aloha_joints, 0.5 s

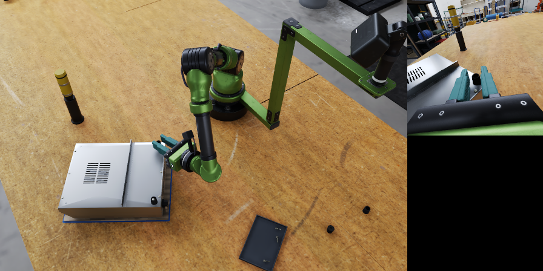R joints -32 51 19 106 -111 131 -63, 332 92 92, 24 -95 -18, -97 -24 0, 25. Camera 634 804 997, -36 -55 -75, -83 56 -1
[-0.551, 0.884, 0.333, 1.847, -1.946, 2.286, -1.096, 0.27]

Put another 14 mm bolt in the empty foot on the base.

[-0.563, 0.799, 0.395, 1.834, -1.874, 2.266, -1.156, 0.27]
